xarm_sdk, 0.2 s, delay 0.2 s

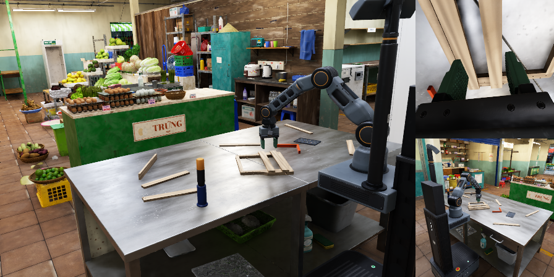R 545 137 871, -1 -1 -100, 49 87 -2, 56. Base. Camera -688 1337 1415, 80 -53 -28, -56 -83 -4
arm.set_servo_cartesian([545.3, 137.4, 870.9, -179.1, 0.0, 150.5])
arm.set_gripper_position(506)
base.move(0.0, 0.0, 0.0)

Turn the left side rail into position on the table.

arm.set_servo_cartesian([557.5, 150.0, 833.6, -179.7, 0.0, 147.9])
base.move(0.2, 0.0, 0.0)
